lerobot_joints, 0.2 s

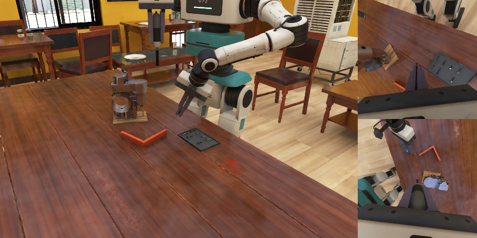R joints 105 13 -84 88 -76 99 23, 432 -7 349, 0 0 -100, 81 -59 0, 30. L joints 74 50 -95 94 -79 55 -122, 474 157 94, 1 -47 -89, -39 81 -43, 3. Torso joints 409. Base. Camera 1214 818 553, -67 -60 -44, -67 74 1
{"right_j1.pos": 105.0, "right_j2.pos": 12.6, "right_j3.pos": -84.4, "right_j4.pos": 87.6, "right_j5.pos": -75.7, "right_j6.pos": 99.3, "right_j7.pos": 22.7, "right_grip.pos": 24, "left_j1.pos": 74.1, "left_j2.pos": 50.3, "left_j3.pos": -95.2, "left_j4.pos": 93.6, "left_j5.pos": -79.1, "left_j6.pos": 54.6, "left_j7.pos": -122.1, "left_grip.pos": 2, "t1.pos": 408.5, "forward.pos": 0.0, "left.pos": 0.0, "turn_left.pos": 0.0}

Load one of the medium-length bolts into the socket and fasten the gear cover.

{"right_j1.pos": 104.7, "right_j2.pos": 12.5, "right_j3.pos": -84.5, "right_j4.pos": 88.1, "right_j5.pos": -75.9, "right_j6.pos": 99.0, "right_j7.pos": 22.7, "right_grip.pos": 0, "left_j1.pos": 71.3, "left_j2.pos": 52.2, "left_j3.pos": -92.8, "left_j4.pos": 95.0, "left_j5.pos": -69.2, "left_j6.pos": 49.7, "left_j7.pos": -116.2, "left_grip.pos": 0, "t1.pos": 408.7, "forward.pos": 0.0, "left.pos": -0.1, "turn_left.pos": 0.0}
